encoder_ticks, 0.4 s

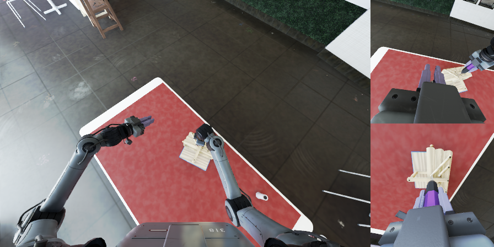R joints 0 -2 -15 94 -24 -95 -36, 404 -97 314, 0 0 -100, 97 -26 0, 31. L joints -4 45 -9 118 -43 -16 46, 480 190 504, 60 -60 -53, -71 -71 0, 13. Torso joints 777. Base. Head 0 69. Camera 216 0 1125, 36 0 -93, 0 -100 0
2048,2020,1872,3121,1774,961,1644,31,1998,2559,1944,3394,1559,1861,2575,13,777,0,0,2048,2047,2830

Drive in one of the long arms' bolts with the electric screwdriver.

2049,2022,1870,3114,1775,968,1645,21,1998,2559,1944,3393,1559,1861,2575,13,778,0,0,2048,2049,2830
